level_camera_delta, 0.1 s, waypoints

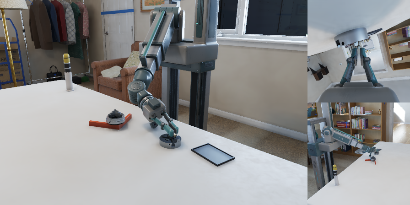R 64 352 779, 56 37 -74, 83 -27 50, 7. Base. Camera 405, 0 31 95, 100 0 0

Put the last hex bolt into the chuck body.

R500502500501499500497 B500500500
